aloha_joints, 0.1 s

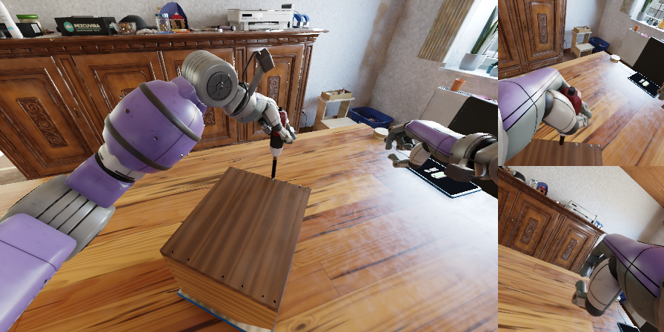R joints 28 62 12 121 49 -50 27, 539 -350 302, 52 13 -85, 85 0 52, 2, tips 18 34 107, 18 59 108, 6 43 74, -10 41 66. L joints 94 14 -50 92 60 -74 68, 560 -114 340, -19 -65 -74, -98 17 10, 0, tips 15 -41 122, 24 -46 124, 6 -47 122, -11 -44 55. Torso joints 433. Base. Head -3 38. Camera 172 -4 568, 78 -4 -62, -5 -100 0
[1.639, 0.250, -0.867, 1.601, 1.039, -1.293, 1.193, 0.00, 0.015, -0.041, 0.122, 0.024, -0.046, 0.124, 0.006, -0.047, 0.122, -0.011, -0.044, 0.055, 0.493, 1.075, 0.212, 2.106, 0.862, -0.881, 0.478, 0.02, 0.018, 0.034, 0.107, 0.018, 0.059, 0.108, 0.006, 0.043, 0.074, -0.010, 0.041, 0.066, 0.433, 0.000, 0.000, 0.000, -0.048, 0.668]

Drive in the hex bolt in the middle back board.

[1.639, 0.249, -0.868, 1.596, 1.038, -1.292, 1.189, 0.00, 0.019, -0.067, 0.111, 0.017, -0.031, 0.116, 0.004, -0.031, 0.108, -0.010, -0.044, 0.056, 0.492, 1.074, 0.213, 2.106, 0.861, -0.881, 0.478, 0.02, 0.018, 0.034, 0.107, 0.018, 0.059, 0.108, 0.006, 0.043, 0.074, -0.010, 0.041, 0.066, 0.433, 0.000, 0.000, 0.000, -0.048, 0.668]
